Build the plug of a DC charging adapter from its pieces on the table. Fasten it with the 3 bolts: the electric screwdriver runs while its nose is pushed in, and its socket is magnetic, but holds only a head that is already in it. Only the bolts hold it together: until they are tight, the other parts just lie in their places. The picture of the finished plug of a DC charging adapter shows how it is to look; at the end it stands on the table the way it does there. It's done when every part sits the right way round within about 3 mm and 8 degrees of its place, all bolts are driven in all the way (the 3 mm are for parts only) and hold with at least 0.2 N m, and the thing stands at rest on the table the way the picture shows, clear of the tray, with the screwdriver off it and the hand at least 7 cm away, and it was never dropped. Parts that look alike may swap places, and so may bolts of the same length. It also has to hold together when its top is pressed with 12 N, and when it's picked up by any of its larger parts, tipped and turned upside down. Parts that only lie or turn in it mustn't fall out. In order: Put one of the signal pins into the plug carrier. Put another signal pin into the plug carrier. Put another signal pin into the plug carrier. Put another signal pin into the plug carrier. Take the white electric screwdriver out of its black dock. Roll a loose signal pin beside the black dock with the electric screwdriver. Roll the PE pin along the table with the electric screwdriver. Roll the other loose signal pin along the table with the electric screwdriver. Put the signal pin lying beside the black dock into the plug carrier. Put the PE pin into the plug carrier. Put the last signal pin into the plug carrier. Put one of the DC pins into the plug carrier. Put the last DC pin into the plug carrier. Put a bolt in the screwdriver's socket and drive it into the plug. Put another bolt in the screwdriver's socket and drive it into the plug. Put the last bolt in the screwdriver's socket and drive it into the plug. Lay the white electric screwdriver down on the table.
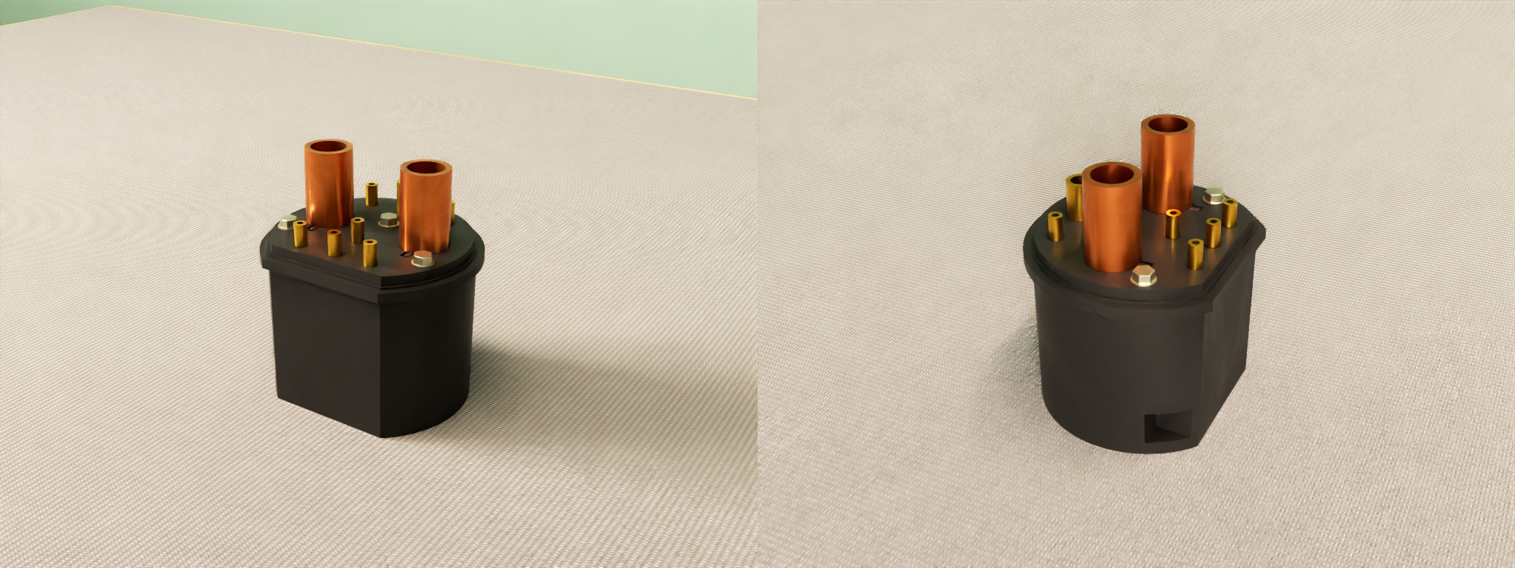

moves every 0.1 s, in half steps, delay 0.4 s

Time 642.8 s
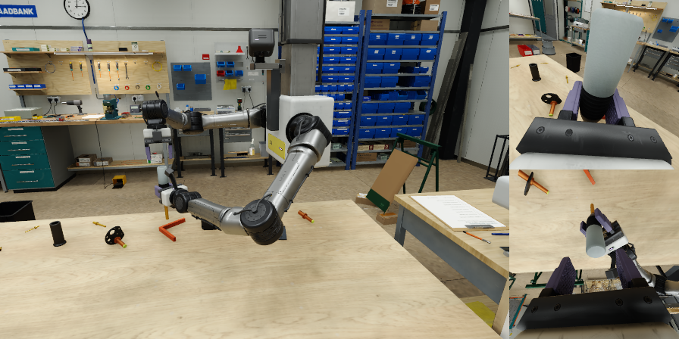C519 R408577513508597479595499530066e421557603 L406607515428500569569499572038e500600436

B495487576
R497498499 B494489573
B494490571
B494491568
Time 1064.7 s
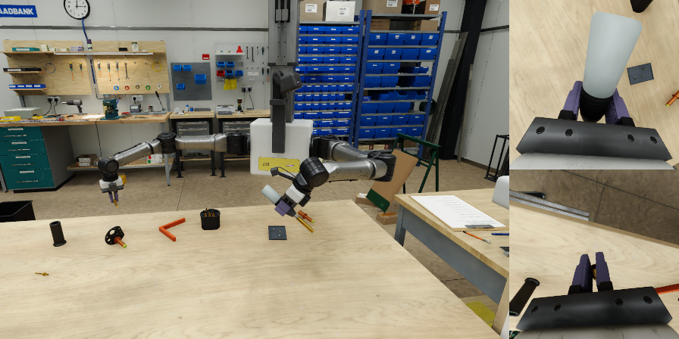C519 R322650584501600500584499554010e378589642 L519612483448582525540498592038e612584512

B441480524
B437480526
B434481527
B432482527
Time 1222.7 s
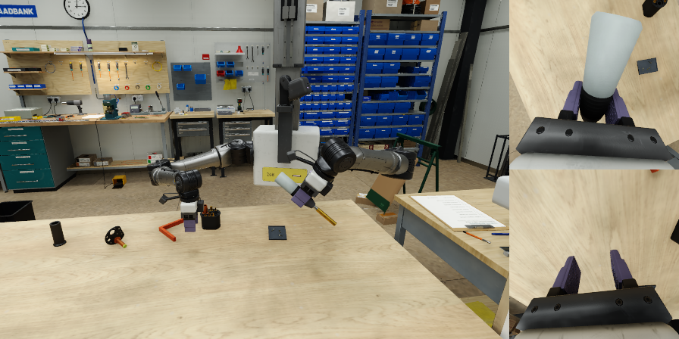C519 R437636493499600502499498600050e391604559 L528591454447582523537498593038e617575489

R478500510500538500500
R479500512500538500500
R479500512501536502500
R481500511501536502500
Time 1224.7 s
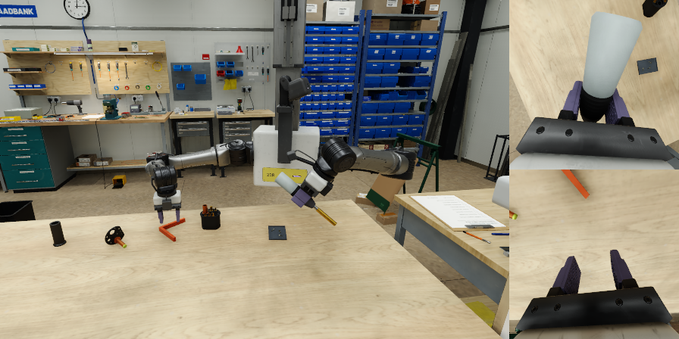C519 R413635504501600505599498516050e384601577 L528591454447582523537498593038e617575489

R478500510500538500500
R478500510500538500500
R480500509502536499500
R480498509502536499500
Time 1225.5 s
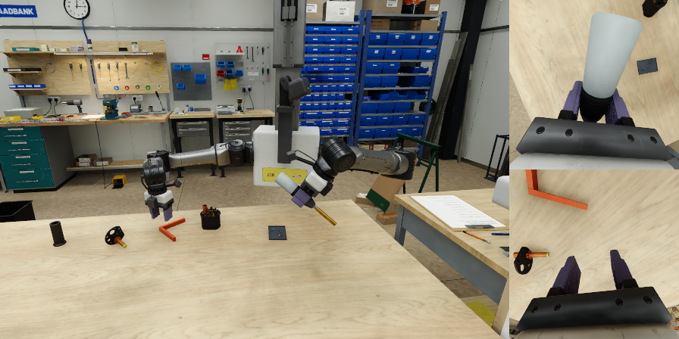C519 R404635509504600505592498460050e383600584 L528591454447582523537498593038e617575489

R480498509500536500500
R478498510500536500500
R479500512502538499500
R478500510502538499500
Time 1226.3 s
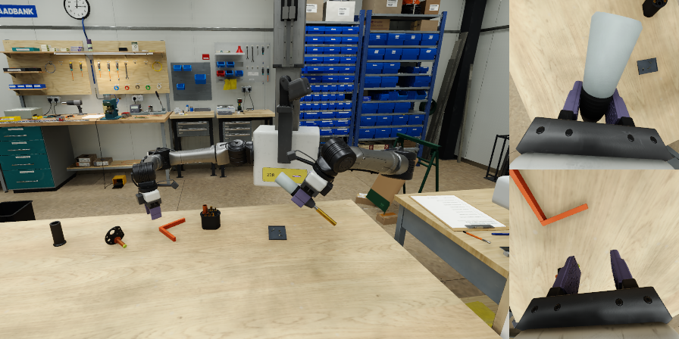C519 R394634514508600503555499417050e382599592 L528591454447582523537498593038e617575489

R463508512502536492500
R460510511501536493500
R457514513501536490500
R455516514500534488500
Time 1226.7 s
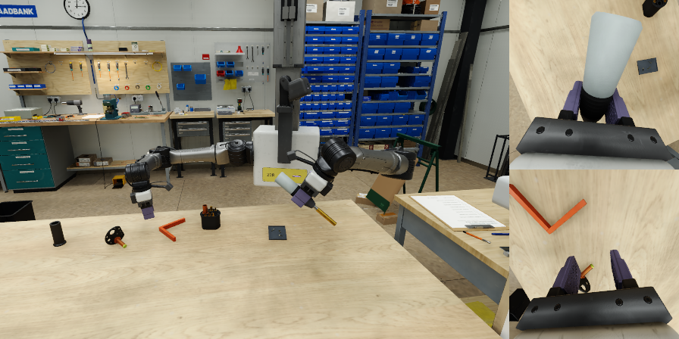C519 R388635517511599502530499405050e381598595 L528591454447582523537498593038e617575489

R453518515499534487500
R447520516498534485500
R441524517496532481500
R436528517495532480500
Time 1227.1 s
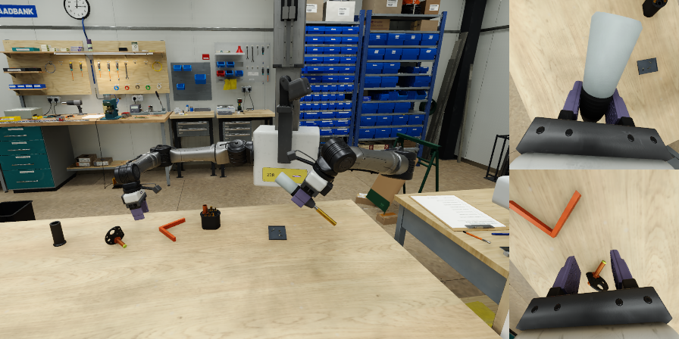C519 R379638520519598499503499400050e381597599 L528591454447582523537498593038e617575489

R435530518495530480500
R431530520493530479500
R430532518491528480500
R427532518491528480500
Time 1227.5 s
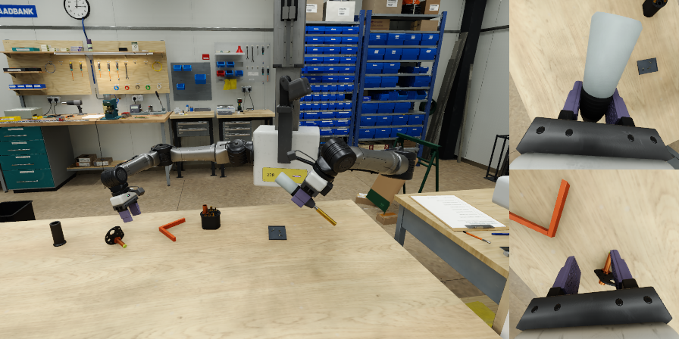C519 R368643523530595491478498402050e381596603 L528591454447582523537498593038e617575489

R431532516490528478500
R433532515489526481500e501520465
R447526511490520487500
R463512507492514490500
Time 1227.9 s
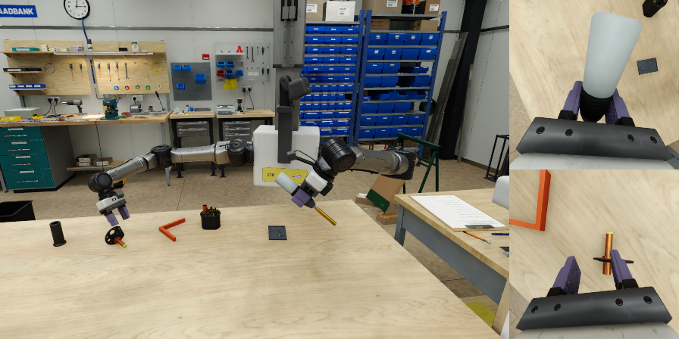C519 R353650528542588479457498410050e381598603 L528591454447582523537498593038e617575489

R481506504497508495500
R495502498
hold
hold
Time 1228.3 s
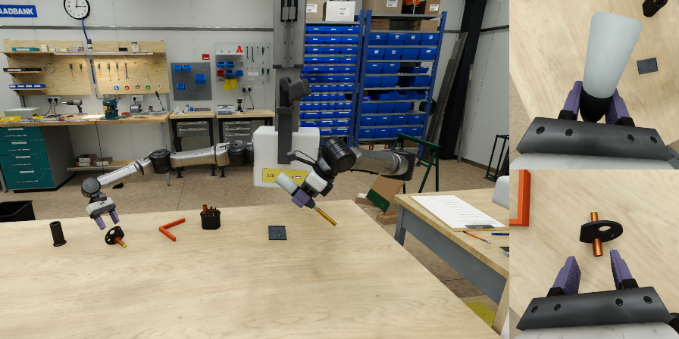C519 R340656531548580464442499419050e382603596 L528591454447582523537498593038e617575489

hold
hold
hold
hold
hold
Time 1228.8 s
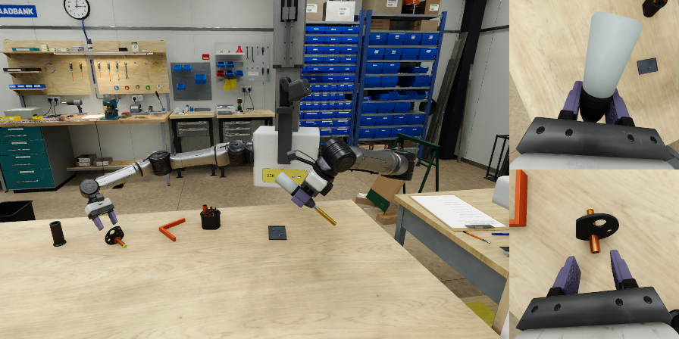C519 R339656531548579463440499420050e382604594 L528591454447582523537498593038e617575489

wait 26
R501502497500500500482
R504510495
R509520491
R514528488
R516534487
R516532487
R514528488
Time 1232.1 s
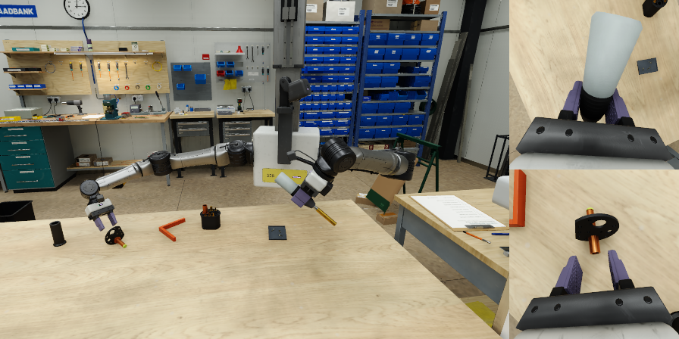C519 R339657531548579463440499420040e382604594 L528591454447582523537498593038e617575489

R514520488
R511516491
R506508494
hold
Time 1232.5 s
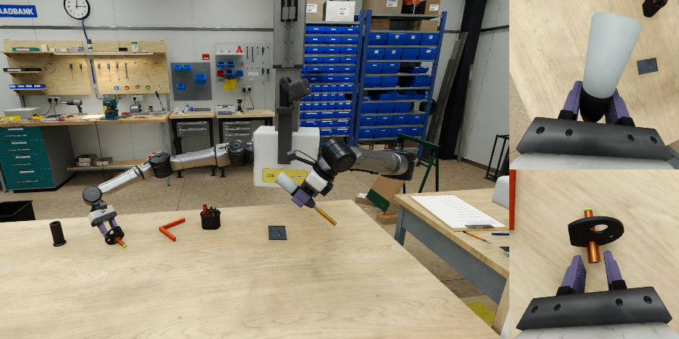C519 R342664528548579463440499420032e382606593 L528591454447582523537498593038e617575489

hold
hold
R500500500
hold
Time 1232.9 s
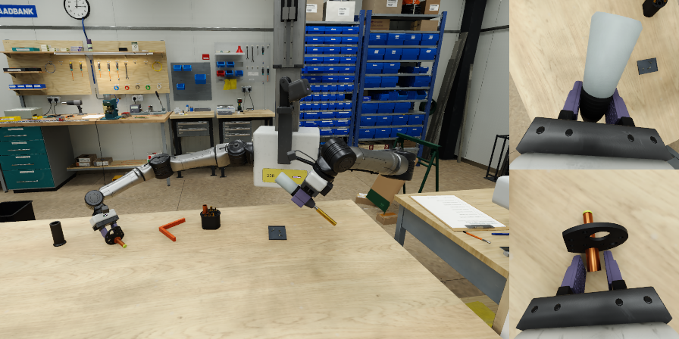C519 R344667527548579463440499420032e382607593 L528591454447582523537498593038e617575489

R500500500500500500468
hold
hold
hold
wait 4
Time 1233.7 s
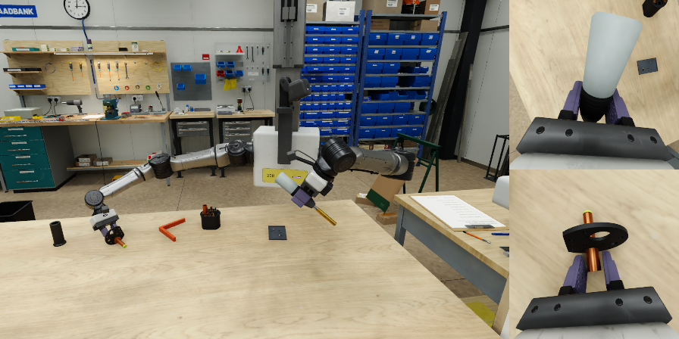C519 R344667527548579463440499420023e382607593 L528591454447582523537498593038e617575489

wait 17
R500498500
R499490498
R499474498
R503450501
R506428503
R519418505500498500500
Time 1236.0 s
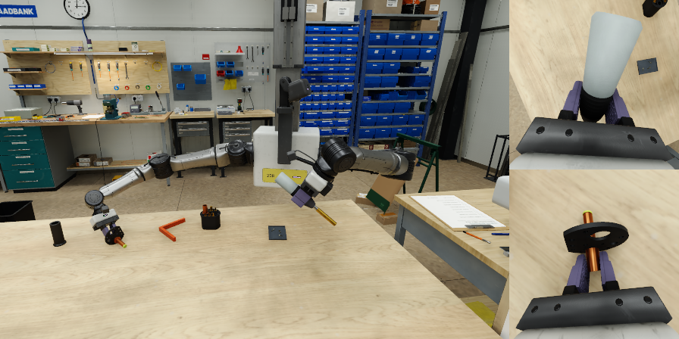C519 R344667527548579463440499420020e382607593 L528591454447582523537498593038e617575489

R535418506501492502500
R541438504503482505500
R539460504505472509500
R534474504506466510500
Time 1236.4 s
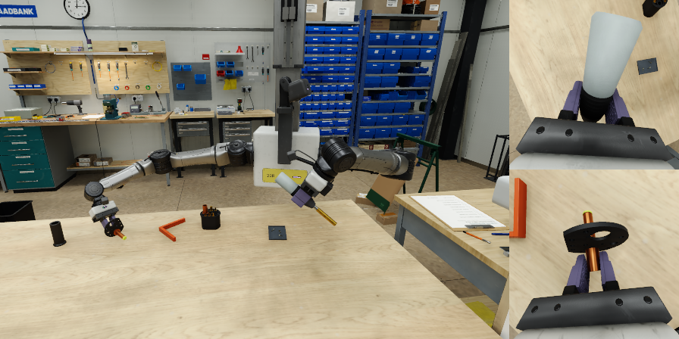C519 R346655527548580463440499420020e382603597 L528591454447582523537498593038e617575489

R530480504506464510500
R527484503504464511500
R527484503502464512500
R527484503502464512500
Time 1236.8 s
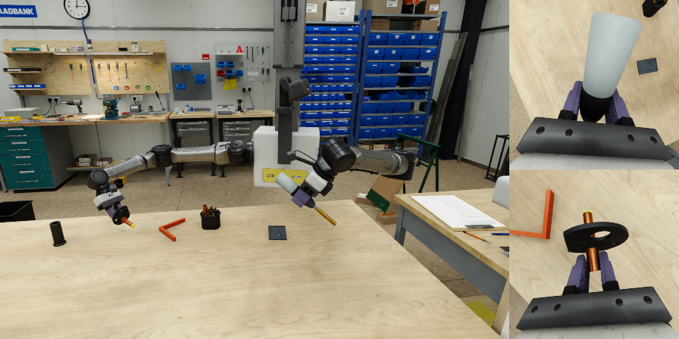C519 R354644528548584473453499412020e381598604 L529591454447582523537498593038e617575489

R524484502502466512500
R525484500502466512500
R525482500501464513500
R525482500498464513500
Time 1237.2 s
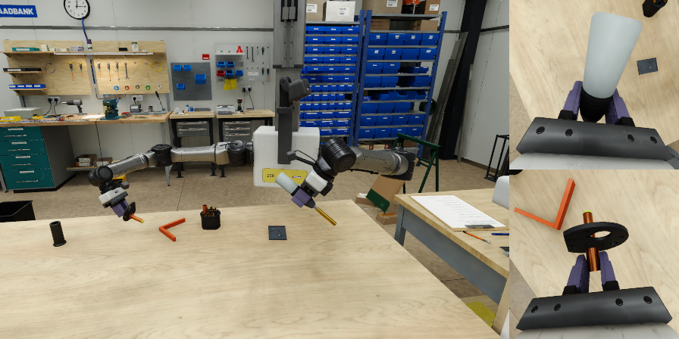C519 R360640529545589489479498402020e381597603 L528591454447582523537498593038e617575489

R525484500498466513500
R524484502498466513500
R523484501498466513500
R523484501495464512500
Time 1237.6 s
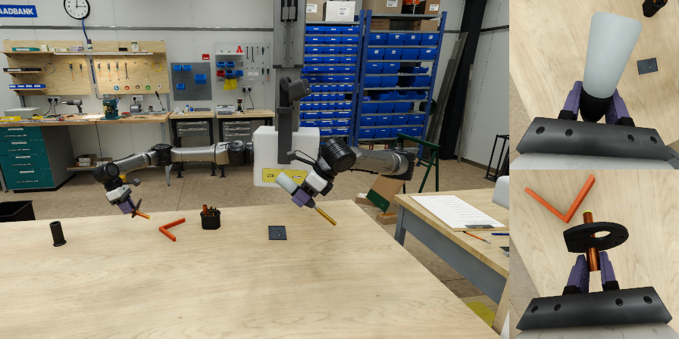C519 R365637529536593501506498400020e381596603 L528591454447582523537498593038e617575489

R525484500495464512500
R525482500495466512500
R524482498492466511500
R524484498491466509500
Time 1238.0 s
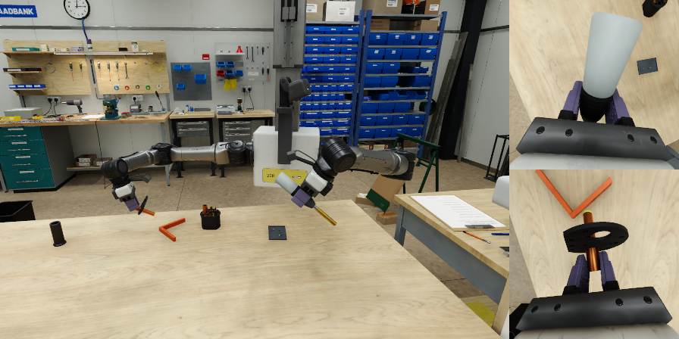C519 R370634530525596507531499405020e381596604 L528591454447582523537498593038e617575489

R525486500491464509500
R524486498493464508500
R524486498493466508500
R526486497490466508500
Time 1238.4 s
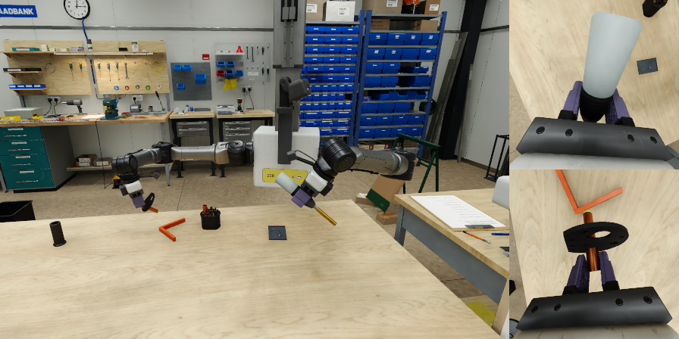C519 R376630529514599507555498417020e381595605 L528591454447582523537498593038e617575489

R526484497490464506500
R526486497491464505500
R528488496491464505500
R528488496490464503500
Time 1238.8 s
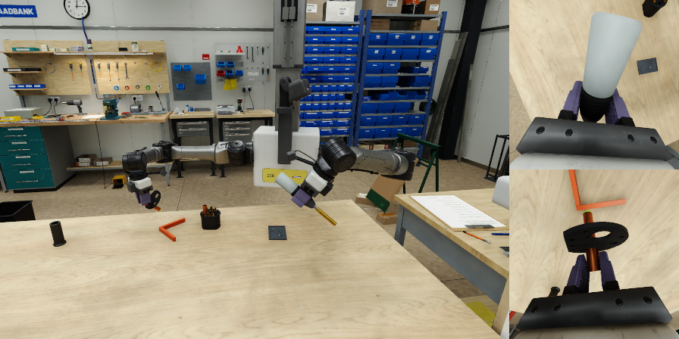C519 R381627529506600504576499434020e381594607 L528591454447582523537498593038e617575489

R529488498490464503500
R529488498490464503500
R529490498492464502500
R529492498493464499500
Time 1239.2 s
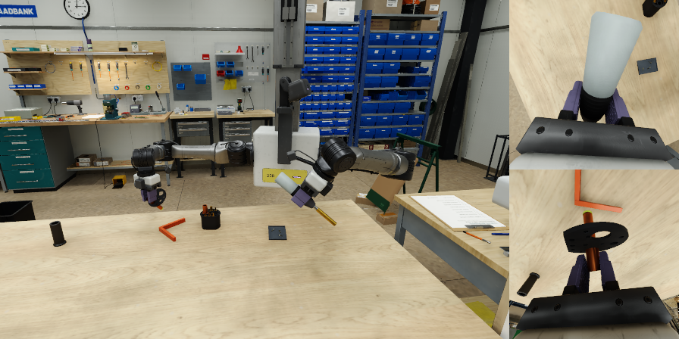C519 R387625528501600498591498458020e381593609 L528591454447582523537498593038e617575489

R530492500493464499500
R530492500493462499500
R529492498493462499500
R529494498493464499500
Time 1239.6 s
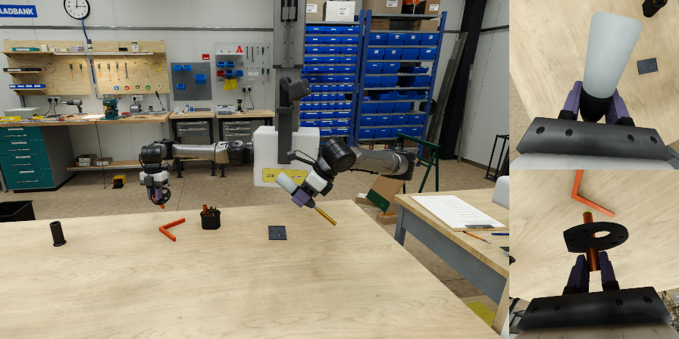C519 R394623527500600491599498484020e382592611 L528591454447582523537498593038e617575489

R531494499493464499500
R531496499495462498500
R531498499496462497500
R530498500496464497500
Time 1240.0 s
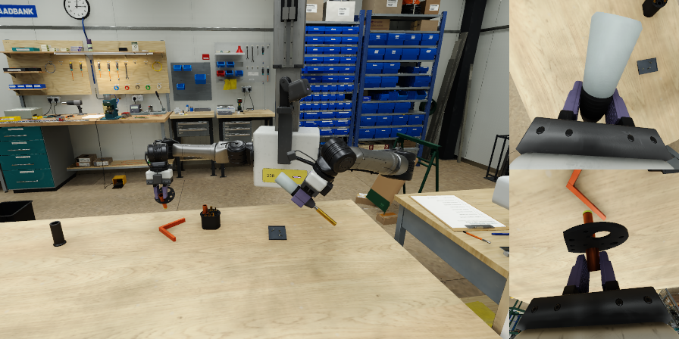C519 R400621527504599486599498512020e382591612 L528591454447582523537498593038e617575489

R530498500496464497500
R531498501496462497500
R532498500497462499500
R532500500499462498500
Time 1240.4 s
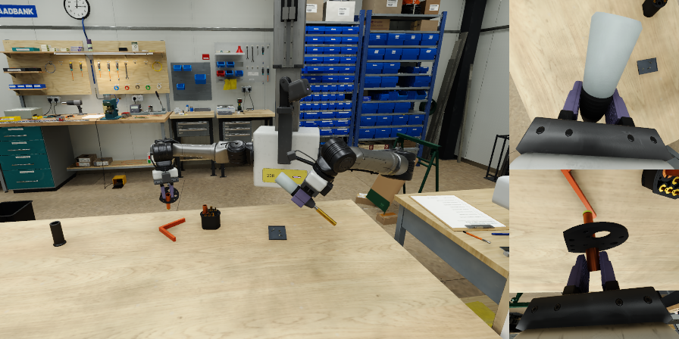C519 R408621527509598484592498540020e382591612 L528591454447582523537498593038e617575489

R530500500499462498500
R530500500498462497500
R531502501498464497500e499498487
R531502501499464498500
